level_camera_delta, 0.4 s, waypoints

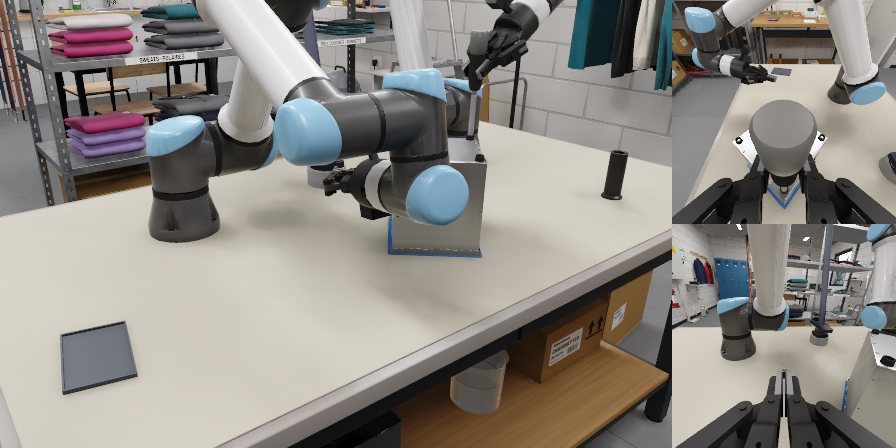R 9 320 951, -42 20 88, 89 -6 44, 2. L 282 184 1222, -66 57 -49, -59 0 80, 29. Camera 521, 0 39 92, 100 0 0

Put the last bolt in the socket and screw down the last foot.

R548483550512509513499 L500502500500500500490
